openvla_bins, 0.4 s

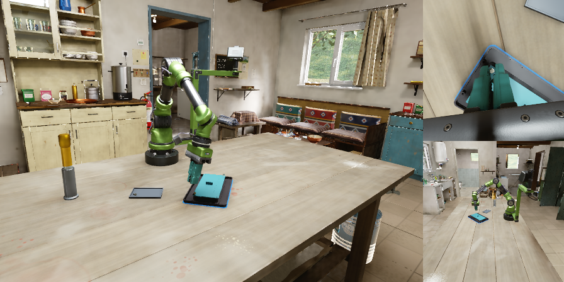R -65 135 883, -22 97 13, -56 -23 79, 8. Camera 438, 3 -97 -25

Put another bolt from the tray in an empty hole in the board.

167 134 116 167 74 76 1
